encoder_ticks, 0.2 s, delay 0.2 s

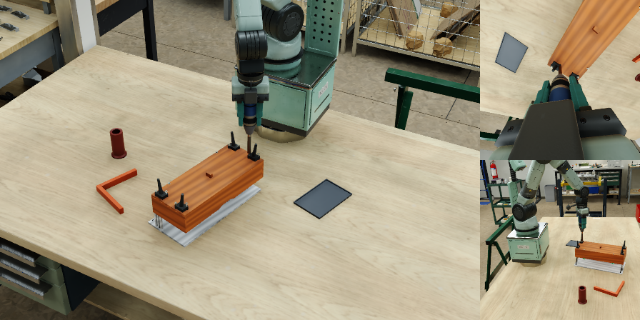R joints 21 22 41 128 -24 37 8, 347 57 247, 0 0 -100, 50 -87 0, 37. Camera 1664 733 1239, -70 -38 -61, -47 88 0
2288,2298,2515,3509,1773,2473,2136,37

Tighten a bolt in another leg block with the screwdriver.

2284,2308,2509,3509,1768,2468,2140,27
